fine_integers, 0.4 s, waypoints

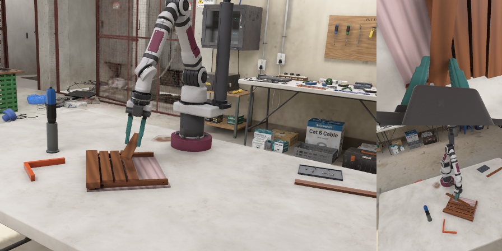R 347 -12 89, 9 -13 -99, 53 -83 16, 30. Camera 1323 849 468, -81 -53 -24, -56 83 5
34747,-1218,8941,28736,8341,706,2960

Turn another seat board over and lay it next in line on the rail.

36321,3845,6145,27273,11913,1062,0
